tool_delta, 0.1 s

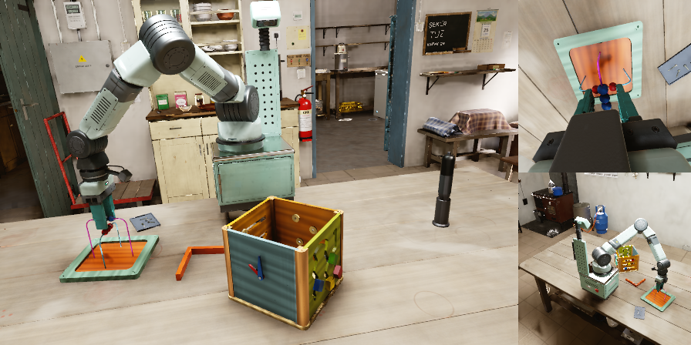R -447 413 869, 0 100 0, 1 0 100, 42. Camera 536, -2 33 95, 100 6 0

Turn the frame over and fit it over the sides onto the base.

R500500500500500500460
